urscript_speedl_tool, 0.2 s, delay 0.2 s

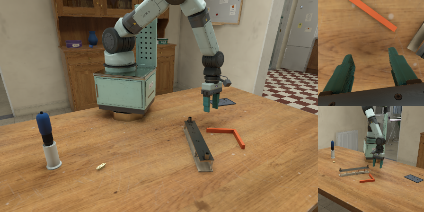R 253 375 854, 6 99 -10, -76 -2 -65, 58. Camera 472, 1 40 92, 100 -2 0

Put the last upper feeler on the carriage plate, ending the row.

speedl(in_tool([-0.085, -0.204, -0.011, 0.10, 0.14, -0.58]), a=5)
rq_move(96)
